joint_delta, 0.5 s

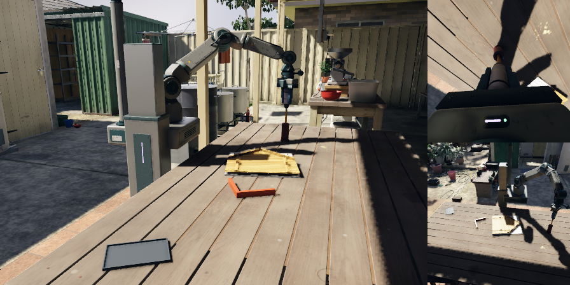R joints 38 51 -41 71 33 70 -39, 374 -542 212, 0 0 -100, -64 -76 0, 32. Torso joints 517. Base. Camera -1405 -669 451, 93 28 -25, 28 -96 -1

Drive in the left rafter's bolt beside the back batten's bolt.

R501488497484490525507490 B500500500
